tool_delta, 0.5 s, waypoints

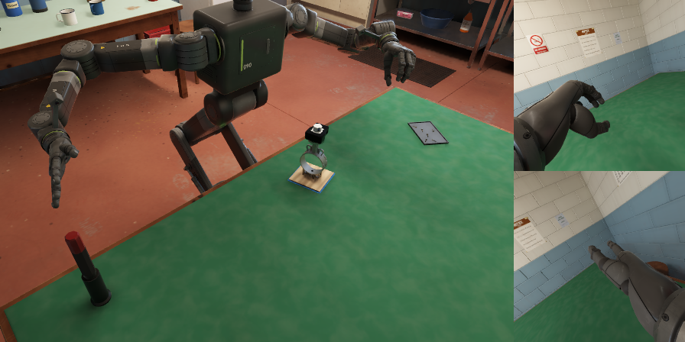R -361 552 654, 92 28 -26, -20 -23 -95, 48, tips 68 88 87, 34 146 93, 6 155 101, -23 147 95, -49 124 82. L 431 541 1093, -10 72 -68, -35 61 71, 36, tips 15 -21 125, 24 -72 125, 6 -72 125, -10 -40 66, -21 -39 60. Base. Camera 835, 0 64 77, 100 0 0

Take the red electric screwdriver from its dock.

R435574464477526509501t500500500i500500500m500502497r500501498l500501500 L427501473527483456499t500500500m500500500r500500500l500500500 B500500500
